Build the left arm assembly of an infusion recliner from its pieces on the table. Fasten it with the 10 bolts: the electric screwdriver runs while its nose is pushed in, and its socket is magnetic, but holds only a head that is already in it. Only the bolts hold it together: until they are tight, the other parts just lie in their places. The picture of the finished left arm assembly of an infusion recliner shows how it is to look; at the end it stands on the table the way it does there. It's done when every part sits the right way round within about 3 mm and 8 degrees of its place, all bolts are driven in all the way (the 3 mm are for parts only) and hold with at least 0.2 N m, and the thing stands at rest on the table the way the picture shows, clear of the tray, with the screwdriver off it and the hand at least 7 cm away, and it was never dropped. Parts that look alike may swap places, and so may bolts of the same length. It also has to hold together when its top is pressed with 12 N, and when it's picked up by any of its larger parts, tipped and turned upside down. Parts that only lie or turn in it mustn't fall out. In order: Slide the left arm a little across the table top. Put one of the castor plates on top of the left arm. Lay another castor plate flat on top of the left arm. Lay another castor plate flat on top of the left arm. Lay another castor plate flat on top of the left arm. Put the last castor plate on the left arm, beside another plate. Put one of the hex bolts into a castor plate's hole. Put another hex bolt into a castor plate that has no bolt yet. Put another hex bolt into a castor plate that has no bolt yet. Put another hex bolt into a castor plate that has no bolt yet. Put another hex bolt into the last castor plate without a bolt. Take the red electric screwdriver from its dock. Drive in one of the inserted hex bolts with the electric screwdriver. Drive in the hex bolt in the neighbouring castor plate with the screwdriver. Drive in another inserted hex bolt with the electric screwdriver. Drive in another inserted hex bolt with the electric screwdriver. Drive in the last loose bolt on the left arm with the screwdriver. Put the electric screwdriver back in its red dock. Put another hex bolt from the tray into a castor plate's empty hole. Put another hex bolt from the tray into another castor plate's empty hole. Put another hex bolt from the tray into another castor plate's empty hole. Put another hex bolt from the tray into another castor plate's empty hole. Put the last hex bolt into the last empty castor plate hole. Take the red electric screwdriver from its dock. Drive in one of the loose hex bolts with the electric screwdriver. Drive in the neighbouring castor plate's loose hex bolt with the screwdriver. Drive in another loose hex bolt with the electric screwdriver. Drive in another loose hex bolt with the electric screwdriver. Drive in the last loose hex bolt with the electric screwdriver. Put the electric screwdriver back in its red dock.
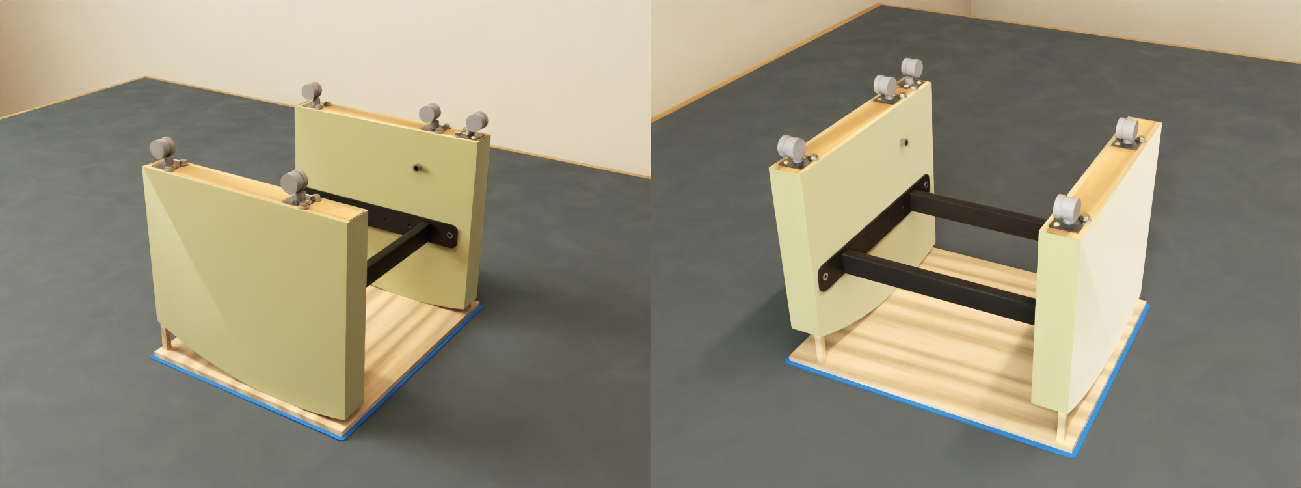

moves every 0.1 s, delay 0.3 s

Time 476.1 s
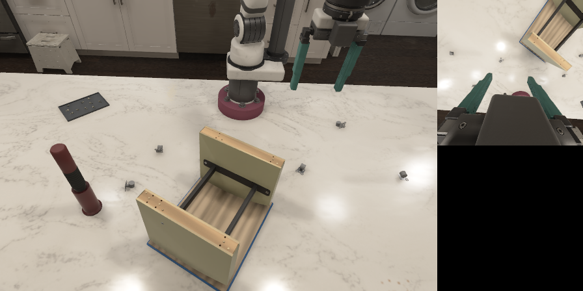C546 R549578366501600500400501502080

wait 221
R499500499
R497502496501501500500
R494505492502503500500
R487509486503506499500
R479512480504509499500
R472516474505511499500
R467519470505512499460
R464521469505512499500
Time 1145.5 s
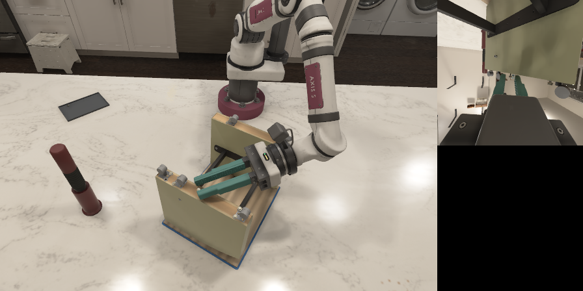C546 R490605321407527477523497403020

R502499500503516478500
R503499500502517475500
R503498500499518473500
R503498500498519473500
R502498499496519473500
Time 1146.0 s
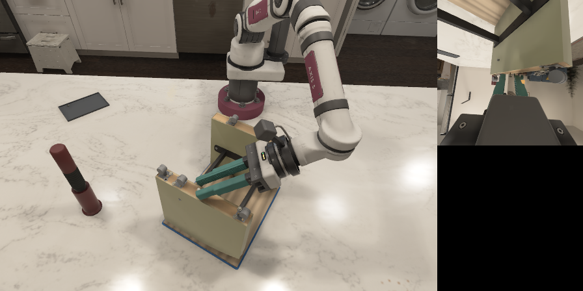C546 R490605321416554499500498400020

R502498498494519473500
R501498499491520473500
R501499499489521474500
R500498498487521475500
R498498498486520476500
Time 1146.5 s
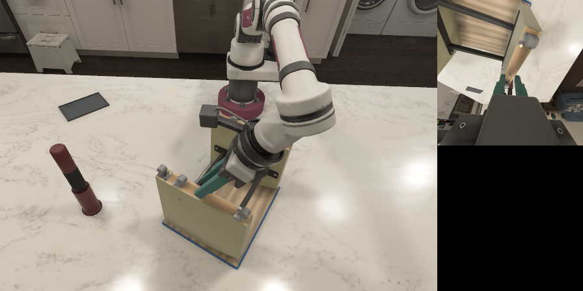C546 R492604321456589516464499407020

R498498499485519478500
R499498499485517481500
R499498500488514486500
R499499500491510490500
R500499500494506494500
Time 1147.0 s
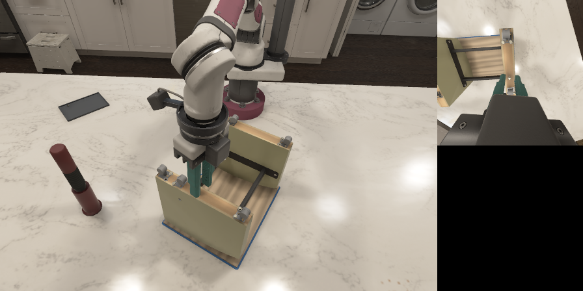C546 R492603320502600499433500426020

hold
hold
hold
hold
hold
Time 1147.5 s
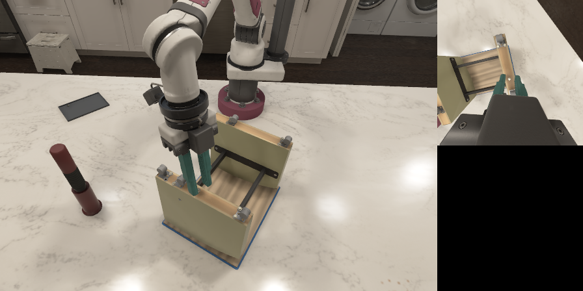C546 R492603320513598486424501435020

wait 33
R500501500
R500502500
R500504500
R500506500
R500506500
R500505500
R500503501
R500502500
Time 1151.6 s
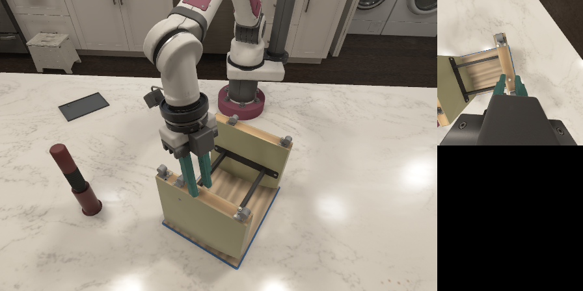C546 R492604320513598486424501435020

hold
hold
hold
hold
hold
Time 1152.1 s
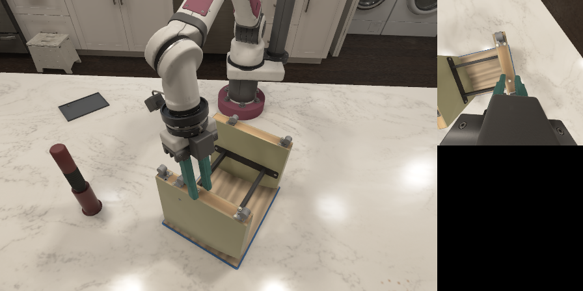C546 R492606320513598486424501435020

hold
hold
hold
R500500500500500500480
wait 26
R500499500
R500495500500501500500
R500490501501504500500
R499490502503512499500
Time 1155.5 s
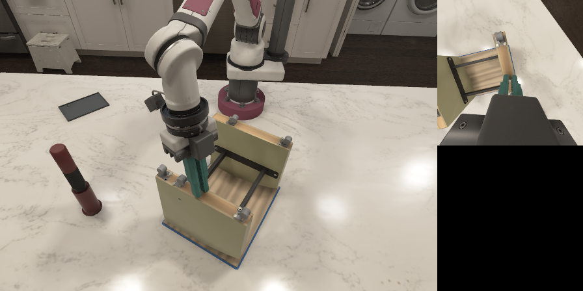C546 R492606320513598486424501435006

R497492503505521498500
R496495504507528498500
R496498504507533499500
R496499504507535499500
R495498505507536499500
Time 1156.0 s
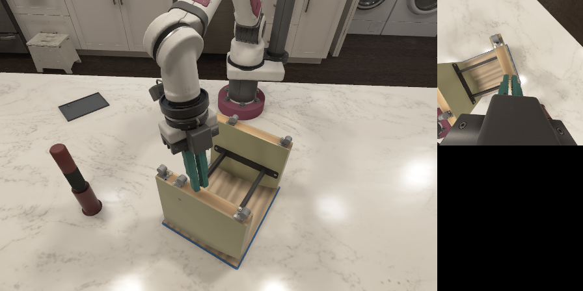C546 R491602321512598487414504449006

R495498505507536500500
R495499504507536501500
R495500504506536501500
R495501504505536502500
R496500504505536502500
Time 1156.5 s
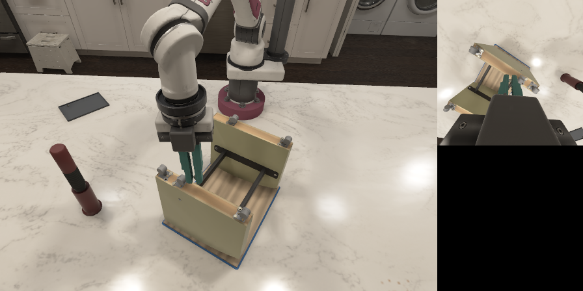C546 R489601323508600494401508512006

R497499504505536502500
R496499503504536503500
R495499503504536504500
R495499503503536504500
R495499504503536504500
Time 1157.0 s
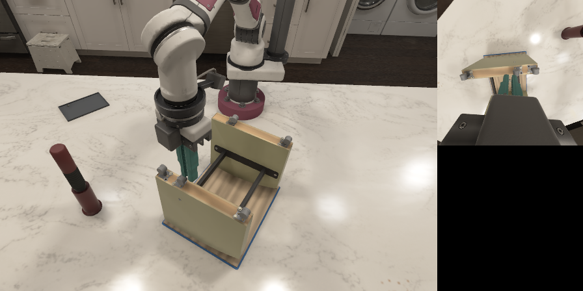C546 R486601325503600501431501572006

R495499504502536505500
R495499504502537506500
R496499504502537506500
R496499504501536506500
R496499503501536506500
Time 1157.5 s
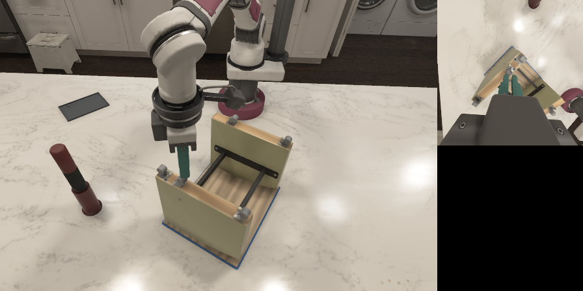C546 R484600327498600507491493599006

R496499503501536507500
R496501503500535507500
R496503503500533507500
R496507503500526506500
R497510503499518504500
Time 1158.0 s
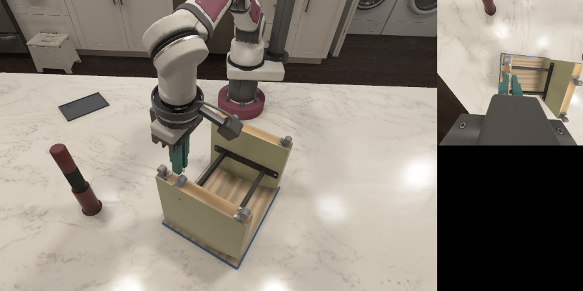C546 R481600329492599513557493582006

R498511502499510502500
R499510501
R499506500
hold
hold
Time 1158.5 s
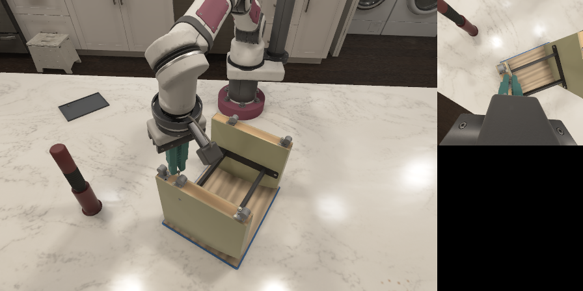C546 R480603330490598516586500552006

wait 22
R500501500
R500501501
R500501501
R500501500
R500502500
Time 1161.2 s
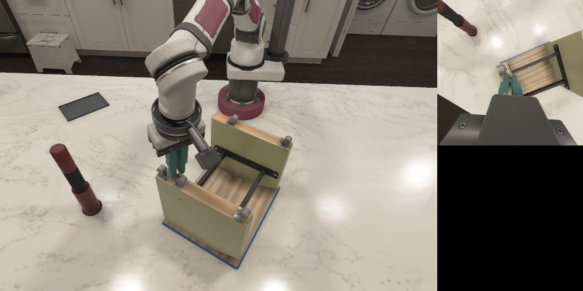C546 R479605331490598516586500551006

hold
R500501500
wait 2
R500501500
hold
R501500501
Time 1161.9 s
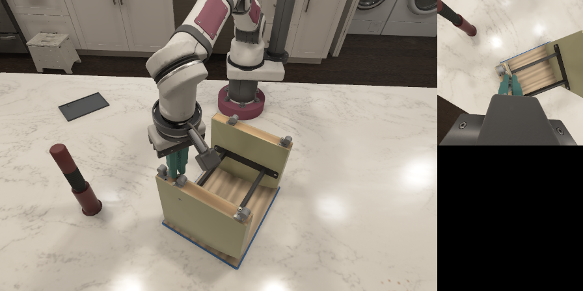C546 R480606331490598516586500551006

R500499501
R499500501
hold
hold
R499501500
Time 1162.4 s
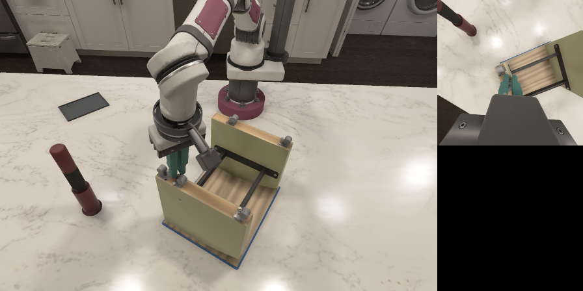C546 R480606331490598516586501551006

R500501500
R500501500
R500501500
hold
hold
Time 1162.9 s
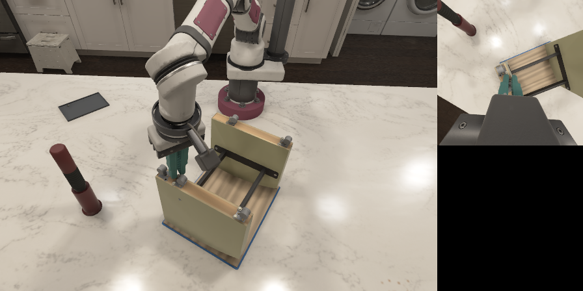C546 R480606331490598516586500551006

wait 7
R500501500
hold
R500502500
R500502500
R500502500
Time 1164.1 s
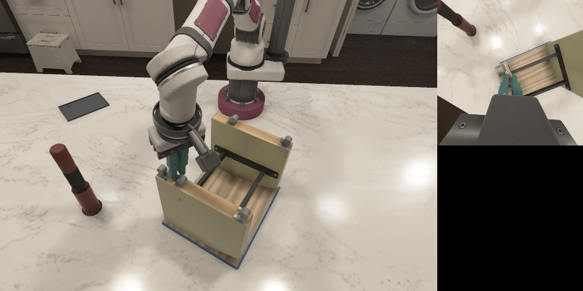C546 R480607331490598516586500551006

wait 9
R500502500500500500515
R500502500500500500509
hold
hold
hold
hold
hold
hold
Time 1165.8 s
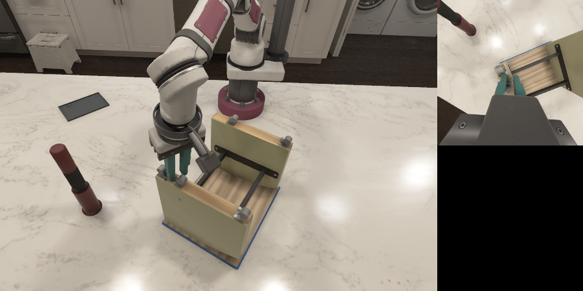C546 R480607331490598516586500551015

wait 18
R500495500
R500489501
R496484504501497500500
R489481509502492500500
R479488518503485500500
R470499528504478499500
R465506533505475498500
R464510533505474498500
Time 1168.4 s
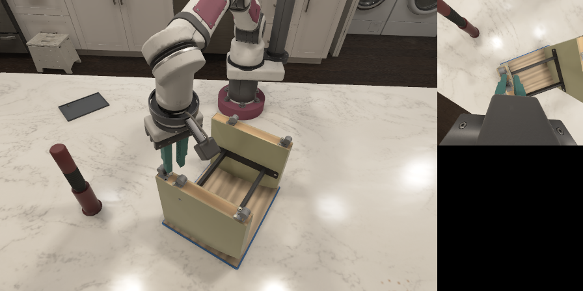C546 R478601333489598516583500556015

R464512533506473499500
R465513534507473499500
R465513535507473498500
R464514535508473497503
R463514535508473497500
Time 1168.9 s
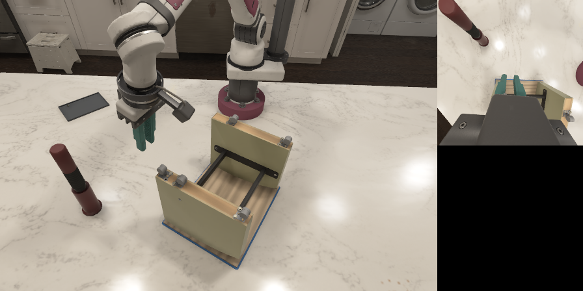C546 R460604349484597518550492586015

R463515535509474497500
R463515533509474497496
R464515532509474497500
R464515532509474496500
R464515532510474496507
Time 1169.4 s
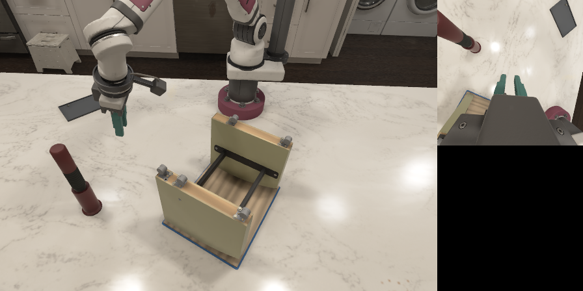C546 R441612368480596522502478598018

R465515533510474496500
R467515533510474495500
R466514534510474494500
R464513534511474494500
R465512533511475494500
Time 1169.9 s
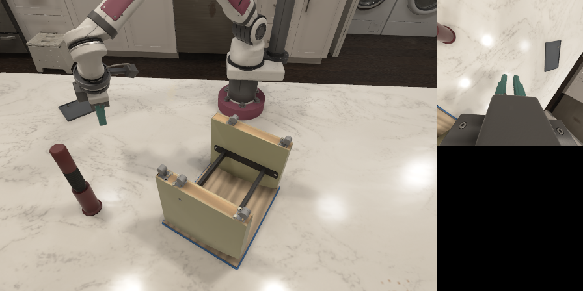C546 R422620386477594527455465583014

R466511532511475493500
R468512531511475492500
R468514530511475492500
R468515531510475492500
R467516533510476492500
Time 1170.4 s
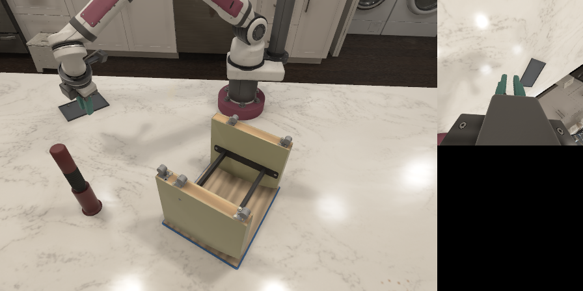C546 R405626404476591533419462546014

R466515533511476492500
R465514532511476491500
R465515532510477491500
R467518532509479491500
R471519529508482493500
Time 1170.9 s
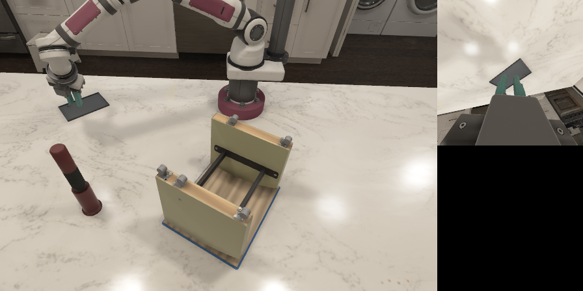C546 R388634421476589538403474499014

R476518524506486495500
R483516517504491497500
R490514510
R495509504
hold
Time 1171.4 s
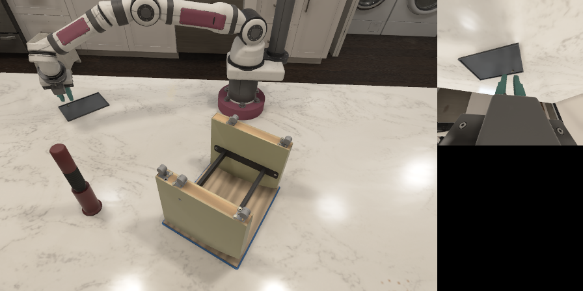C546 R372643437476587543407493463014

hold
R499500500
hold
R500500500
hold
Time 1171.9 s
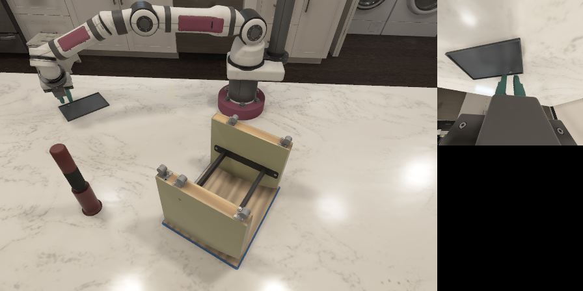C546 R370647440475587543409494460014

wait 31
R499502500
R498505501
R498508503
R497509504
R497508504
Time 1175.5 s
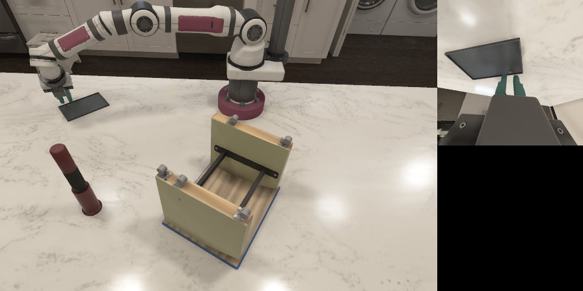C546 R369647440475587543409494460014

R498506503
R499504502
R499502501
R499501500
R500501500
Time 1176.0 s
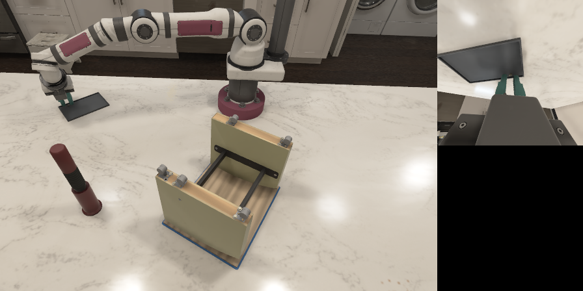C546 R368651442475587543409494460014

R500501501
R499501501
hold
hold
R500500500500500500486
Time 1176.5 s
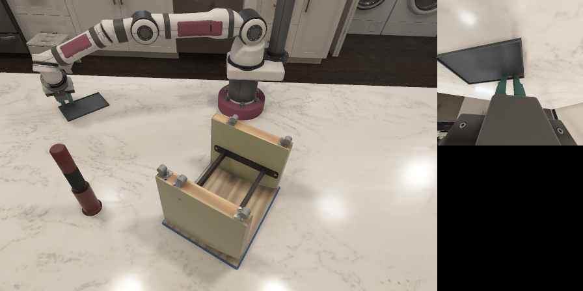C546 R368652442475587543409494460014

hold
hold
hold
hold
hold
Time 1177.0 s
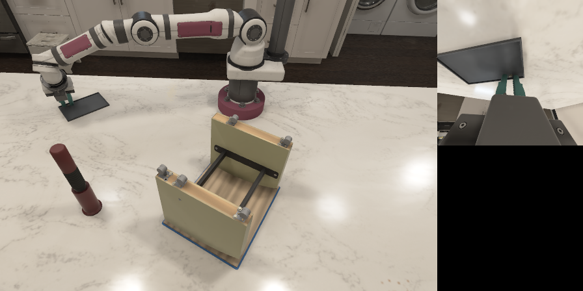C546 R368652442475587543409494460007

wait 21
R500499500
R501496499
R504493497500502500500
R512491498500509499500
R521491502499517499500
R529494507498525499500
R534497511499532499500
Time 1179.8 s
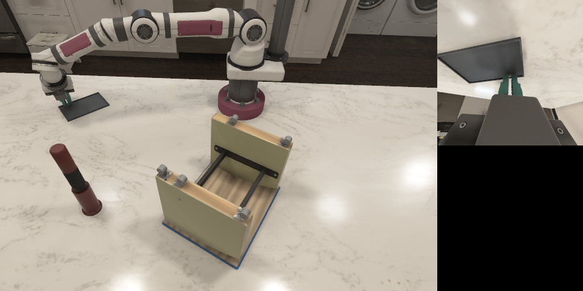C546 R369650442475587543408494461006

R537497511500535498500
R537497510501533498500
R531501508502527499500
R524506506502521499500
R514509503501512499500
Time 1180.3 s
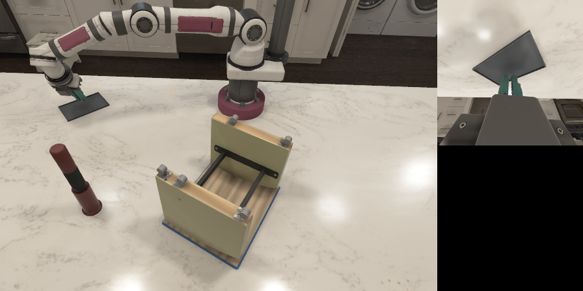C546 R383647445498588548400494506006

R506510501
R501508500
R500506499500500500514
hold
R500501500
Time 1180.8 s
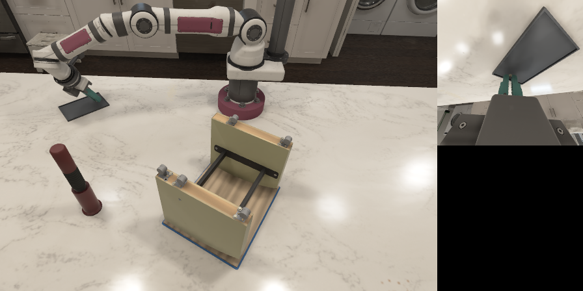C546 R393650447513587548407494536006

hold
R499499500
R499495500
R500490500
R500483500
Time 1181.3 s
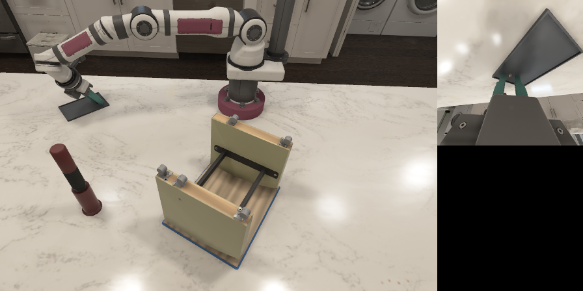C546 R394652447514587548407494536020

R500479500
R500482500
R500488500
R500494500
R500498500
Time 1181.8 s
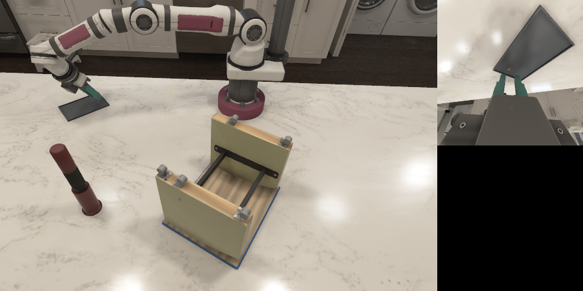C546 R393645447513587548407494536020

hold
hold
hold
hold
hold
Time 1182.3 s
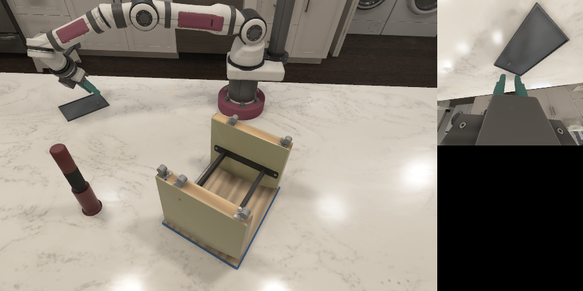C546 R393642447513587548407494536020

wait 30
R500499500500501500500
R500495500500503501500
R500494500500507504500
R500496500500514508500
R500498500499522512500
R501500499499528514500
R500501499499532515500
R500503500498533515500
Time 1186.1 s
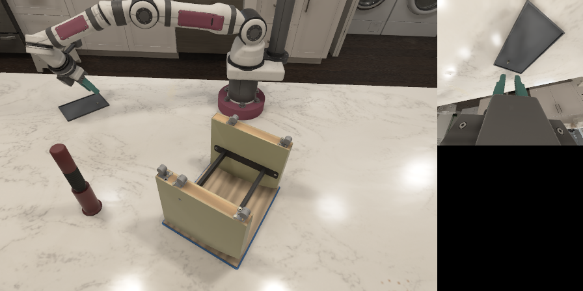C546 R393640447513587547412489547020

R500504500498534515500
R500503499499535515500
R500502499499535514494
R500502499498534513500
R500502499498535513500
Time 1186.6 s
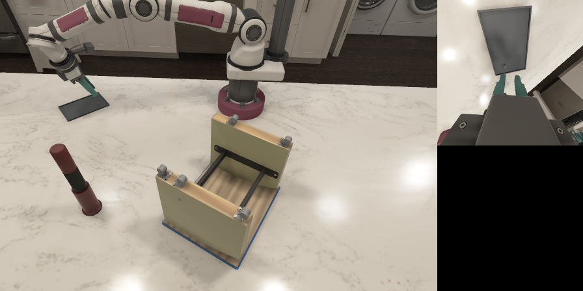C546 R393641446513592537458471586020

R500502499498535512500
R500502499498535511500
R500502499498536510500
R500502498498536510500
R500502498498536510500
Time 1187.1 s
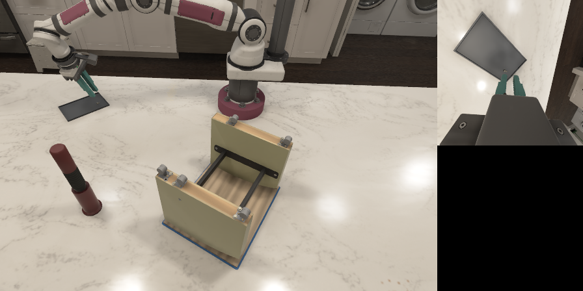C546 R393642446511596527526471592014

R500501498498536509500
R499500499497536508500
R499500499497537508500
R499501499497537507500
R499501499497537506500
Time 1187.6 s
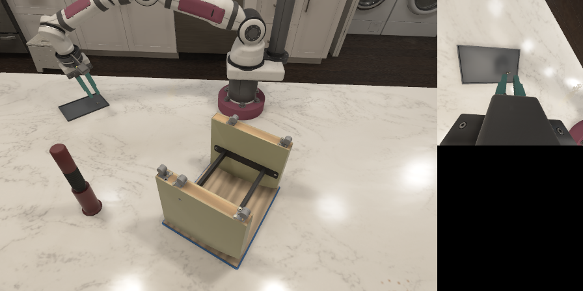C546 R393643445508598518582483555014

R499501500497537506500
R499501500497537506500
R499501499496536505500
R499501499496535504500
R499502499497531503500
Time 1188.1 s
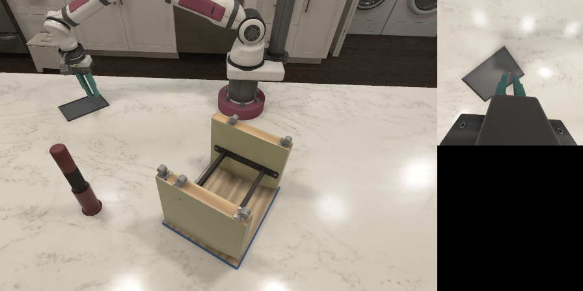C546 R392644444505600509599496490014

R499504499497524502500
R499507500498515501500
R500508500499507501500
hold
hold
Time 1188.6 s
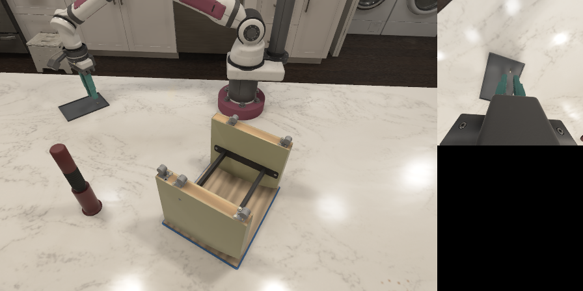C546 R392645444501600501577500436014

R500500500500500500500
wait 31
R500502501
R500505501
R499508500
R499511499
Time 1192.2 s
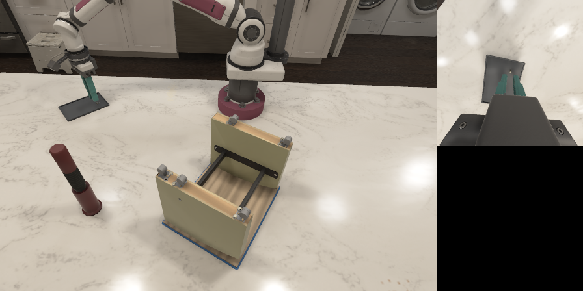C546 R392647444500600500573500432014

R500510500
R500507500500499500500
R500504500
R500502500
hold
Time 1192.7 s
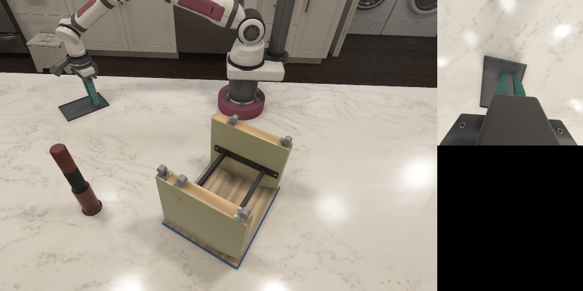C546 R392652444500600500573500432014

R500501500
hold
hold
R500500500500500500486
hold
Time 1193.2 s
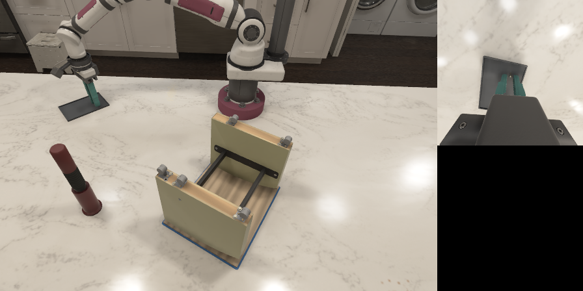C546 R392653444500600500573500432014

hold
hold
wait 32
R500496500
R500490499
R505484493498498499500
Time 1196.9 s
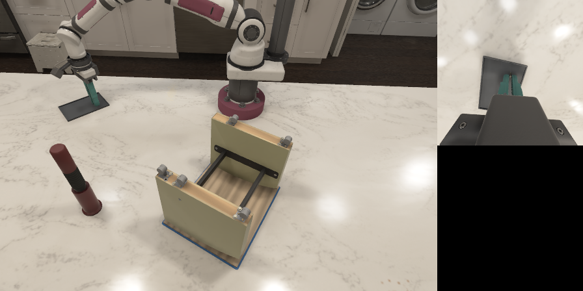C546 R392653444500600500573500432006

R513479485495495497500
R521476475491491496500
R528475465488488495500
R533475461486487495500
R535476463485486494500
